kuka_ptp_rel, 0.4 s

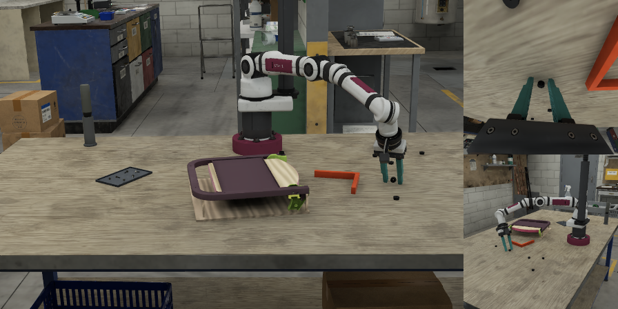R joints -38 79 34 -6 96 -153, 355 393 15, -39 18 -90, -41 -91 0, 30. Camera 2108 45 635, -95 -6 -29, -5 100 -3

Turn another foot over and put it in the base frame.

PTP_REL {A1 0.04, A2 -0.06, A3 -0.07, A4 -0.11, A5 0.24, A6 -0.06}
GRIP(12.3)
